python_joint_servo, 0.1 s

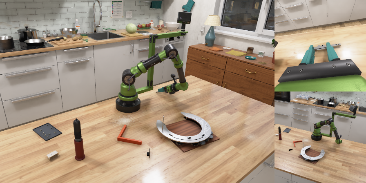R joints -54 51 17 106 21 81 6, -40 353 26, -89 -11 -44, -11 99 -2, 42. Camera 1101 -796 747, -71 56 -42, 61 79 3
arm.servo_j([-0.947, 0.897, 0.289, 1.856, 0.360, 1.419, 0.109])
arm.gripper.move(0.042)

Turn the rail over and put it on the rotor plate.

arm.servo_j([-0.928, 0.915, 0.324, 1.856, 0.351, 1.376, 0.144])
